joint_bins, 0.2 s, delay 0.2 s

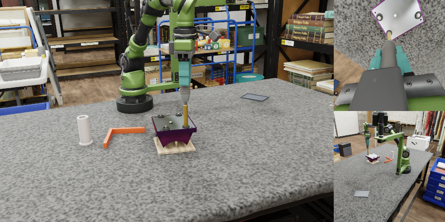R joints -20 37 -25 60 -20 106 85, 504 50 240, -2 -2 -100, -86 50 1, 31. Camera 1345 -289 467, -89 29 -34, 33 94 -4

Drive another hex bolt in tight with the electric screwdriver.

128 128 128 128 128 128 128 0
